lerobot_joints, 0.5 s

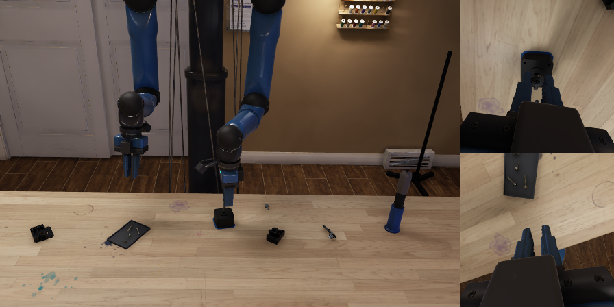R joints -1 -5 119 -3 -102 12, 434 -220 154, 20 -4 -98, -21 -98 0, 15. L joints -18 11 90 0 -101 113, 481 87 88, 0 0 -100, 100 10 0, 19. Torso joints 737. Base. Camera 1616 54 877, -88 3 -48, 2 100 3
{"right_j1.pos": -0.8, "right_j2.pos": -5.3, "right_j3.pos": 119.4, "right_j4.pos": -2.6, "right_j5.pos": -102.4, "right_j6.pos": 12.1, "right_grip.pos": 16, "left_j1.pos": -17.9, "left_j2.pos": 10.7, "left_j3.pos": 89.5, "left_j4.pos": -0.3, "left_j5.pos": -100.7, "left_j6.pos": 113.4, "left_grip.pos": 21, "t1.pos": 736.9, "forward.pos": 0.0, "left.pos": 0.0, "turn_left.pos": 0.0}

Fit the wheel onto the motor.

{"right_j1.pos": -0.8, "right_j2.pos": -5.3, "right_j3.pos": 119.4, "right_j4.pos": -2.6, "right_j5.pos": -102.5, "right_j6.pos": 12.1, "right_grip.pos": 16, "left_j1.pos": -17.6, "left_j2.pos": 10.6, "left_j3.pos": 88.8, "left_j4.pos": 0.2, "left_j5.pos": -99.9, "left_j6.pos": 111.7, "left_grip.pos": 0, "t1.pos": 736.9, "forward.pos": 0.0, "left.pos": 0.0, "turn_left.pos": 0.0}
